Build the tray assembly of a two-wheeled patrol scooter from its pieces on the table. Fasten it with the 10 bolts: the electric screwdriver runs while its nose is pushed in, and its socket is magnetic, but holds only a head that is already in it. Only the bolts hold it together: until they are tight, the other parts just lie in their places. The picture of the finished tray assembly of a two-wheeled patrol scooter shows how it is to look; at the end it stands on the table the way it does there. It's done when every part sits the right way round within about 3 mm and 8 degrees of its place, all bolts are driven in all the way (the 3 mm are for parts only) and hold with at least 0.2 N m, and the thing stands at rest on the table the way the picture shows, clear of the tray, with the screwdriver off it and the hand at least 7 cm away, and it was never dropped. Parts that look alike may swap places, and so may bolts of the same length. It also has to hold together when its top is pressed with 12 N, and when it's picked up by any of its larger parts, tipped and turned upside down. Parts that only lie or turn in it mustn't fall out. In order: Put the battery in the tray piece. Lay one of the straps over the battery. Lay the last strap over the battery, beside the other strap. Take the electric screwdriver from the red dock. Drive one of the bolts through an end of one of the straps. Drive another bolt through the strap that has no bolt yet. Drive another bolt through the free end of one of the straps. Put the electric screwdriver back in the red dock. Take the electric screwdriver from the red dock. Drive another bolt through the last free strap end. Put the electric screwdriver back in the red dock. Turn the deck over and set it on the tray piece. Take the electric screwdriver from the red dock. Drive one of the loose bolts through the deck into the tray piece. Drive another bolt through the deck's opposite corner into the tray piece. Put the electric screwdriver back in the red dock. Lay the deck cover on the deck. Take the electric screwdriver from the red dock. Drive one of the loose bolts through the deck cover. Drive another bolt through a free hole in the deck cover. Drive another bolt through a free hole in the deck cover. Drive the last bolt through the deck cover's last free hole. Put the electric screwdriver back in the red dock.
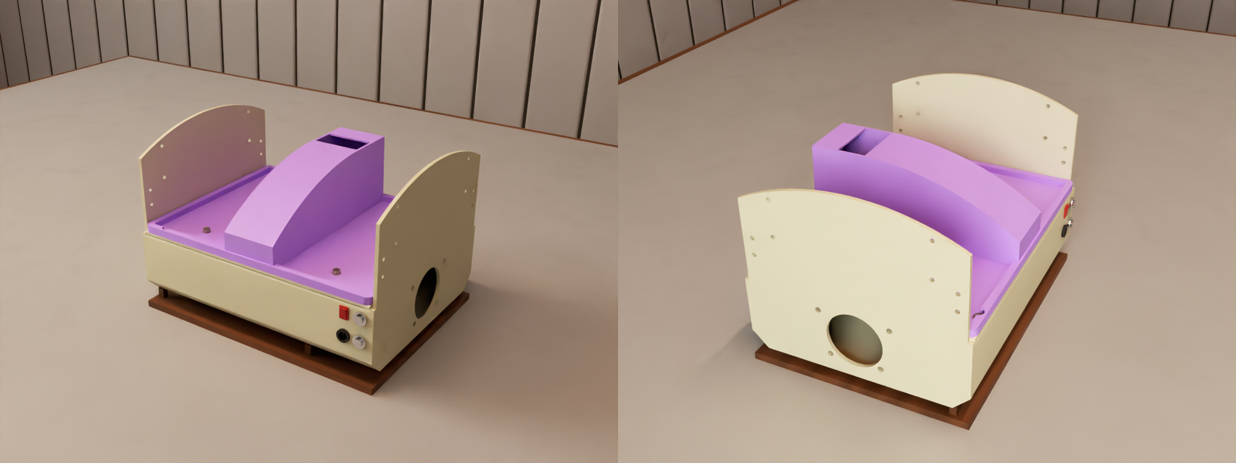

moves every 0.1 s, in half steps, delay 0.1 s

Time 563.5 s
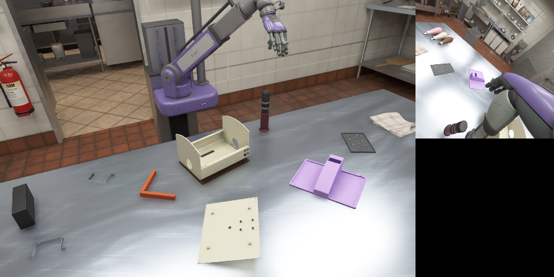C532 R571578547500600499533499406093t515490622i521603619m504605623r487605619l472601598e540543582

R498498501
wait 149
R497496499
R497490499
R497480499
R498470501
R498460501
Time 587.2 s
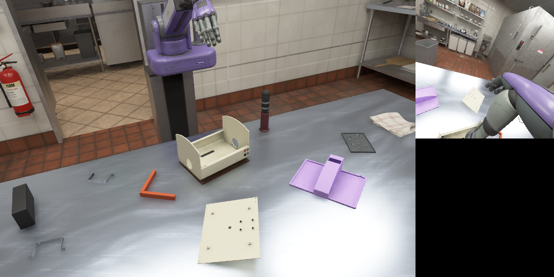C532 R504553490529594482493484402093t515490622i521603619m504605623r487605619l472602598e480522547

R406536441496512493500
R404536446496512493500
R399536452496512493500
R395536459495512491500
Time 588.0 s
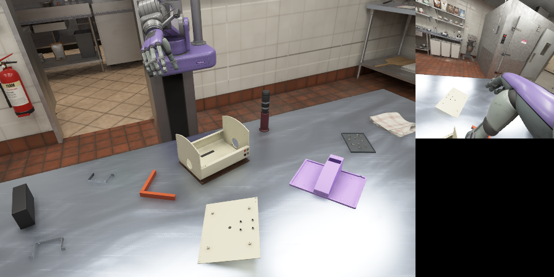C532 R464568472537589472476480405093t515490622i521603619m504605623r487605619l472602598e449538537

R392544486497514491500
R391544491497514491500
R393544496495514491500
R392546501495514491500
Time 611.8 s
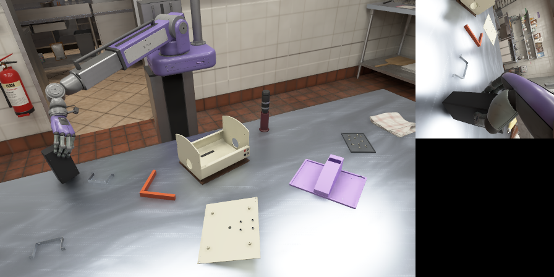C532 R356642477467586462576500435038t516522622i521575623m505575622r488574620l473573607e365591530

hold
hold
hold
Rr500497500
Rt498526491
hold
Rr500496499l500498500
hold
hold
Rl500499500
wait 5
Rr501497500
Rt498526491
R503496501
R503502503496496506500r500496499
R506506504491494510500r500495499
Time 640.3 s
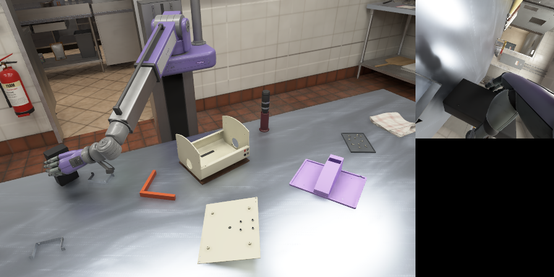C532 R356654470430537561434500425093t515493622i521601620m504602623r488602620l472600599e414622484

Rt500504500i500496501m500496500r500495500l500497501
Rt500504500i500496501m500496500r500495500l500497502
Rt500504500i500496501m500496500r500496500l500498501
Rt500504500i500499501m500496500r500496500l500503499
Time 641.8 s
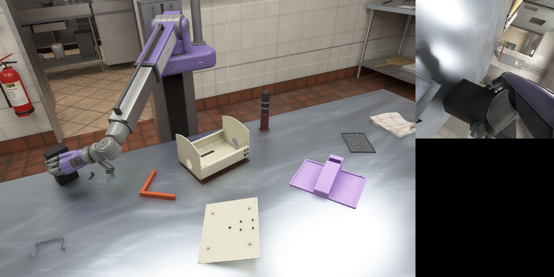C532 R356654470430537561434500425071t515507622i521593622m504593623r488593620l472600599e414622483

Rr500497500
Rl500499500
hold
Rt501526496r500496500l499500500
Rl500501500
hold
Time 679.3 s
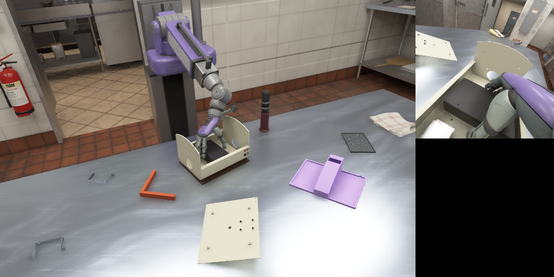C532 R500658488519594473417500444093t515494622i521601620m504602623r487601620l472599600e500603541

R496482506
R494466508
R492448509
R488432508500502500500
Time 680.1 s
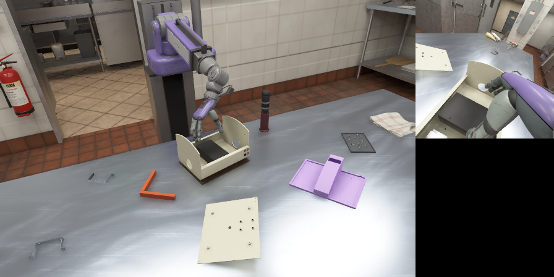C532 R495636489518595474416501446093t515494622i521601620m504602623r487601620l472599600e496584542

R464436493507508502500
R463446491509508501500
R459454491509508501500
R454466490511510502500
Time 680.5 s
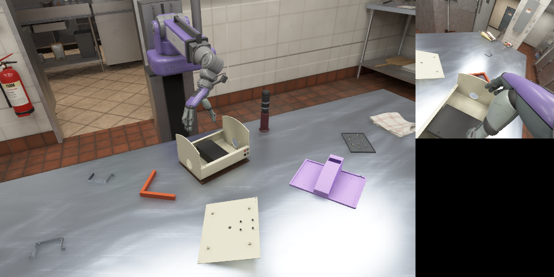C532 R488625488516597479413504451093t515494622i521601620m504602623r487601620l472599600e492574538

R447476488511512502500
R442486486513512502500
R439496487514512504500
R436502486514512504500
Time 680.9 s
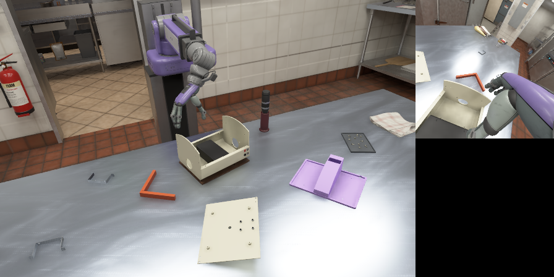C532 R477622485513598487409507458093t515494622i521601620m504602623r487601620l472599600e486570531

R432506485516514503500
R422510482518516504500
R413512479521518506500
R406518479523520505500
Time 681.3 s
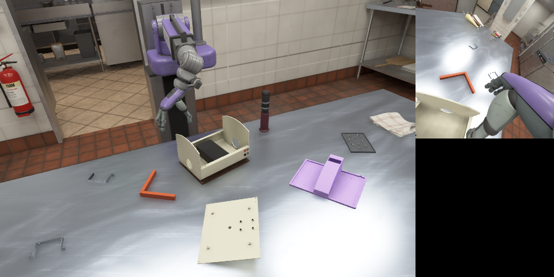C532 R462624482510599498405509469093t515494622i521601620m504602623r487601620l472599600e476570520

R402526478523522505500
R400538479523522505500
R400546479523522505500
R402550478525520504500
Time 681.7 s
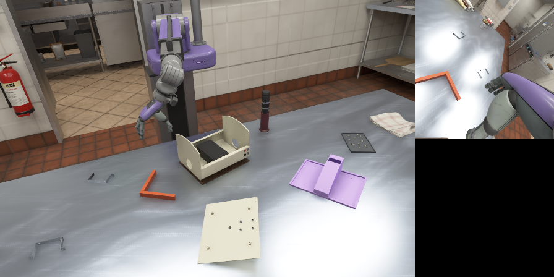C532 R442631478509599513402510486093t515494622i521601620m504602623r487601620l472599600e462576505

R401552477523520505500
R401554477523520505500
R402554478523520505500
R404554478523520505500
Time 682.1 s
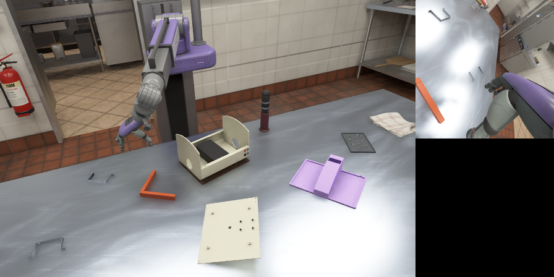C532 R422642474509596528400509501093t515494622i521601620m504602623r487601620l472599600e446587489

R404554480523520505500
R413550481521518506500
R425542483516514505500
R444530490512510504500
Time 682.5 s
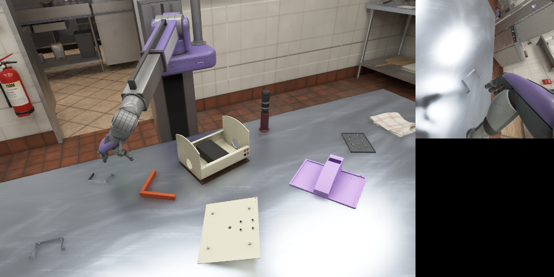C532 R404653471511591540401505515093t515494622i521601620m504602623r487601620l472599600e430598474

R462518494509508501500
R483508499504504501500
hold
hold
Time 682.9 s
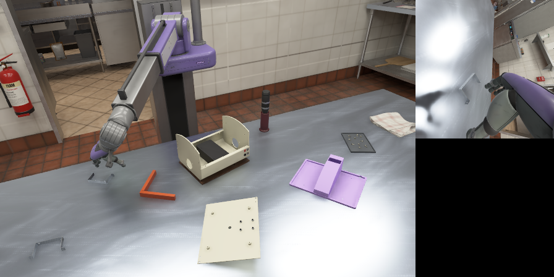C532 R399655470512589544402504519093t515494622i521601620m504602623r487601620l472599600e425602471

hold
hold
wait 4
B501493500
B504479500
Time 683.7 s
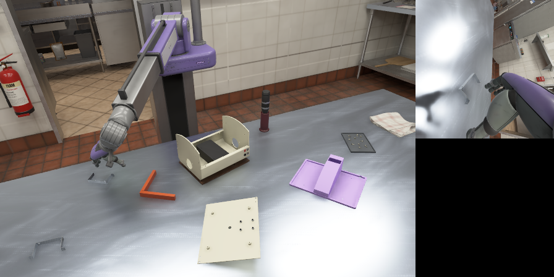C532 R399655470512589544402504519093t515494622i521601620m504602623r487601620l472599600e424602470

B506467500
B507465500
B505473500
B502488500
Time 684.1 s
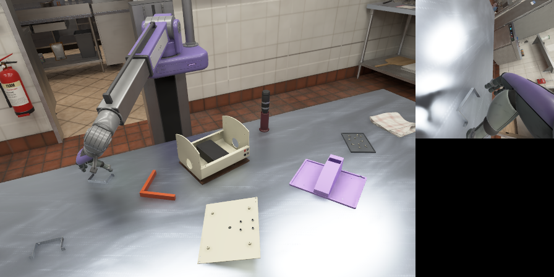C532 R386656462512589544402504519093t515494622i521601620m504602623r487601620l472599600e413602463

hold
hold
hold
hold
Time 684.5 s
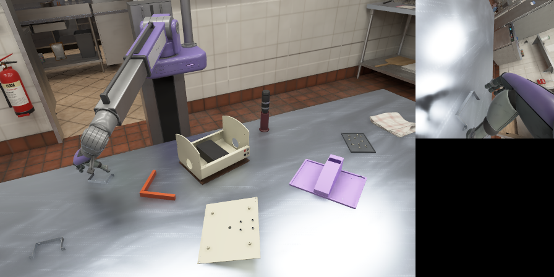C532 R386655462512589544402504519093t515494622i521601620m504602623r487601620l472599600e412602463

hold
hold
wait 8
R501500502
R498514501
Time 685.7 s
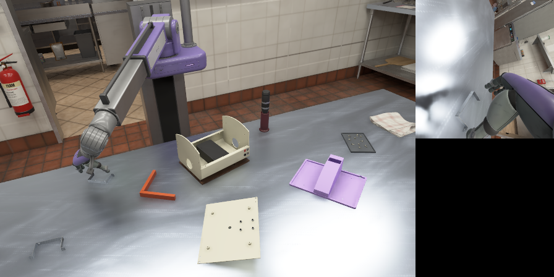C532 R386655462512589544402504519093t515494622i521601620m504602623r487601620l472599600e412602463

R498528501
R498524501
hold
hold
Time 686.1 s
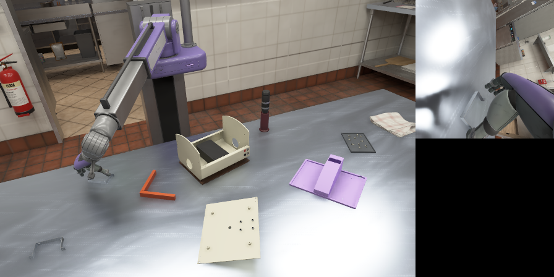C532 R386659462512589544402504519093t515494622i521601620m504602623r487601620l472599600e412606463

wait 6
Ri499500500m500493500r500499500
Rt500498500i497501500m500475497r500483501l500492504
Rt500497500i495502499m501450483r501456493l503467505
Rt500497500i495503499m502446467r503438469l507445491
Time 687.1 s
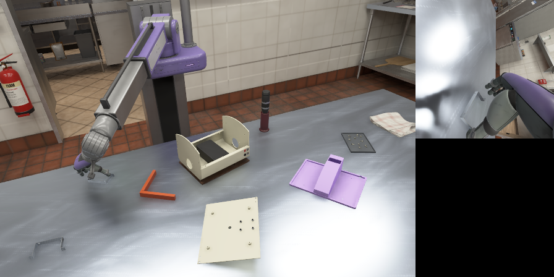C532 R386659462512589544402504519081t515492622i518601620m504574620r487581620l473588604e412605463

Ri497502499m501466474r504450459l508447472
Rm501484480r502475466l506467467
Rm501495491r501494484l503487480
Rm501497494l502498495
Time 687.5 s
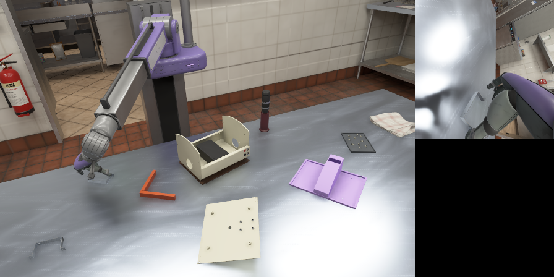C532 R386659462512589544402504519065t515490622i515603619m506538590r491532579l480534575e412605463

Rl502499498
Rm500499499r500500499l502499497
hold
hold
Rl501500499
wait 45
R501502502t500502500i500498501
R497510505500502500500l501500499
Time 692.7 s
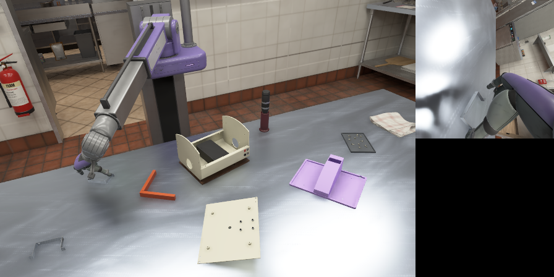C532 R386659462512589544402504519065t515490622i515603619m506536587r491532578l481532571e412606463

R497520510500504500500t500510502i500491503m500499498r500499498l502500498
R497530516500504500500t501521502i501481504m500498496r500499496l502499496
R498534518500504500500t501525501i501478504m500498496l502499496
R497526516t500494498i500507498m500501502r500500501l500501502
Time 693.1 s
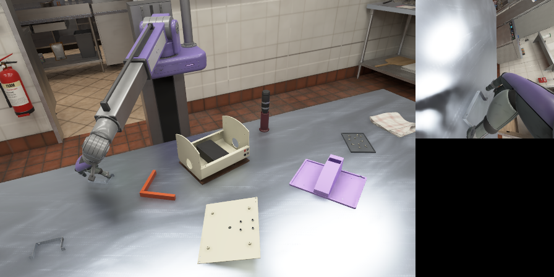C532 R386664464513589544402504521042t515505624i516589622m506535584r491531576l482531568e411611465

R499516509l500501502
R500510506t500481498i499520496m500501503
Rt500492499i500512497m500501501l501501502
Rt500498499i501508497
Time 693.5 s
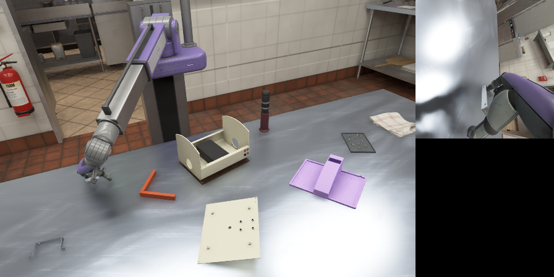C532 R385667466513589543402503522058t515494622i515598620m506536587r491531578l482532569e411612465

hold
hold
Ri501500500
Ri501499501
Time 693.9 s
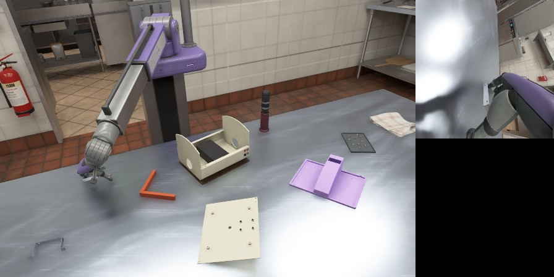C532 R385668466513589543402504522062t515494622i515605618m506537587r491531578l482532570e411613465

Ri501498501
Ri501497501
Ri501496501
Ri501496501
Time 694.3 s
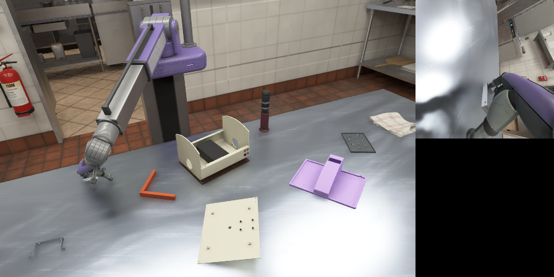C532 R385667466513589543402503522061t515494621i515604618m506537587r491531578l482532570e411612465

Ri501496501
Ri501497501
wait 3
Ri502497501
Ri502496501
Ri502494502
Ri502493502
Ri502491502
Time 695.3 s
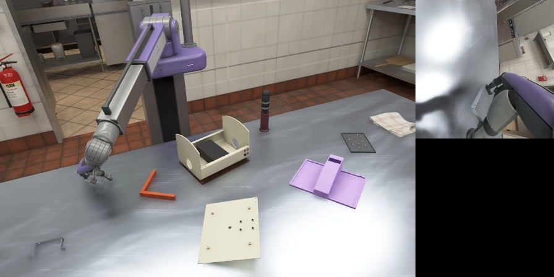C532 R385667466513589543402503522059t515494621i515600619m506537587r491531578l482532570e411612465

Ri502490502
Ri502489502
Ri502489503
Ri502488503
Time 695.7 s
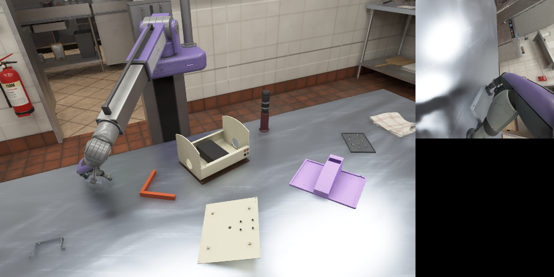C532 R385667466512589543402503522058t515494621i515597620m506537587r491531578l482532570e411612465

hold
Ri502489502
hold
hold
hold
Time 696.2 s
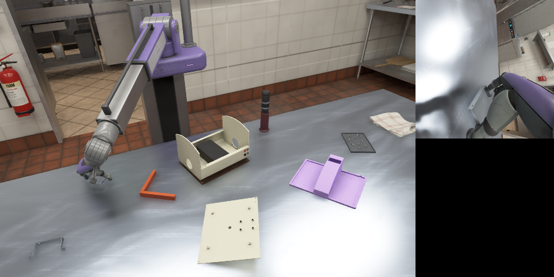C532 R385667466512589543402503522057t515494621i516594621m506537587r491531578l482532570e411612465

hold
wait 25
R502500499
R501496497
R500488494
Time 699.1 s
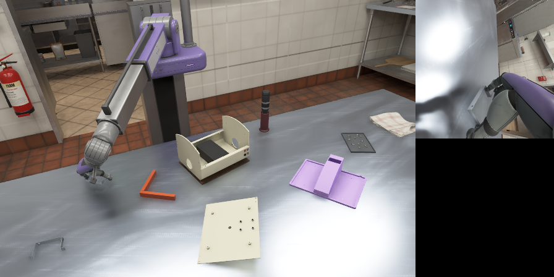C532 R385667466512589543402503522055t515494621i516591622m506537587r491531578l482532570e411612465

R497480492
R495474491499502498500i501498500
R496472493i499510498
R497472497500502500500i498513498
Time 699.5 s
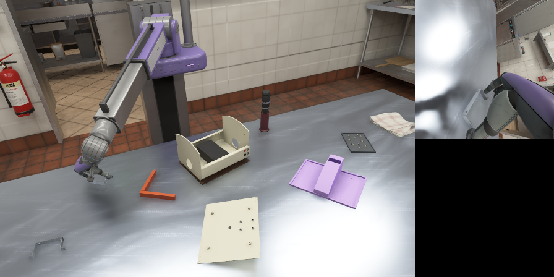C532 R384662464514589543403504523054t515494621i517589622m506537587r491531578l482532570e410608463

R496470501500504500500i498511498
R495470504500506500500
R495472504500506500500
R497476505500504500500i500501500
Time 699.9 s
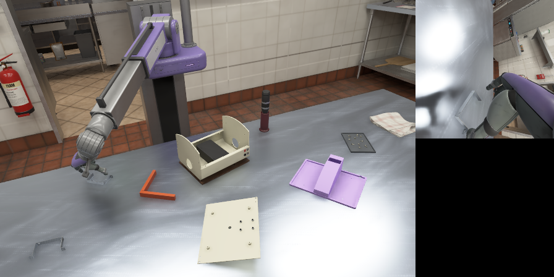C532 R384657464515589543403504526059t515494621i515600620m506537587r491531578l482532570e408603463

R499482503
R499490503500502500500
hold
hold
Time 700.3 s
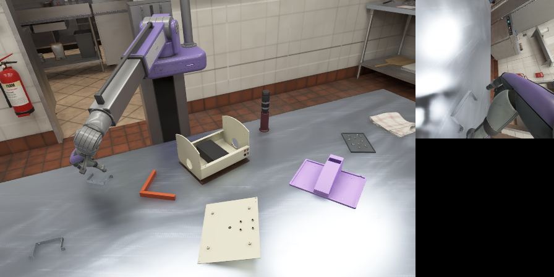C532 R383655464516589542404504527059t515494621i516600620m506537587r491531578l482532570e408601463

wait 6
B500498500
B500492500
B501486500
B501486500
